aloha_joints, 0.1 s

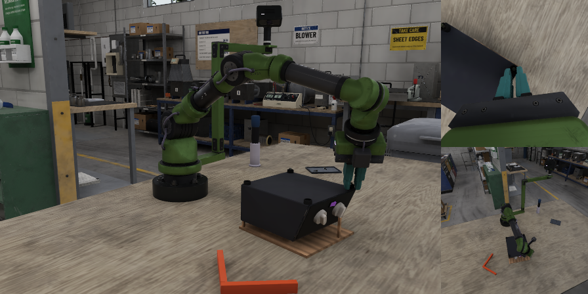R joints 12 53 14 52 -25 108 20, 520 24 131, -22 37 -90, 85 52 1, 12. Camera 821 -805 378, -62 76 -20, 77 64 0
[0.211, 0.933, 0.251, 0.913, -0.435, 1.890, 0.357, 0.13]

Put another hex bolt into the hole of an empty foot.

[0.208, 0.923, 0.250, 0.903, -0.444, 1.916, 0.351, 0.13]
